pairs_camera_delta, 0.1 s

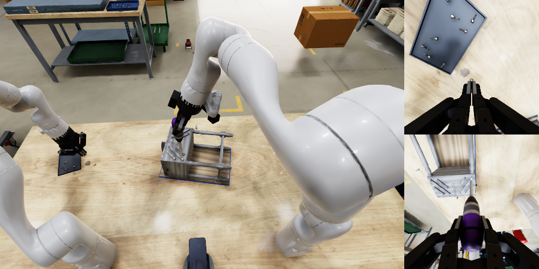R -76 -28 648, -37 53 76, -19 76 -62, 33. L -533 76 897, 13 62 77, 56 -69 46, 1. Camera 821, 0 -63 -77

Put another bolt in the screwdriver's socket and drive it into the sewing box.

R: position x=+0 y=-1 z=-2 rotation rx=-0.1 ry=+0.0 rz=+0.0 grip=-11 | L: position x=+31 y=-11 z=-7 rotation rx=+3.3 ry=+13.3 rz=+8.3 grip=-1
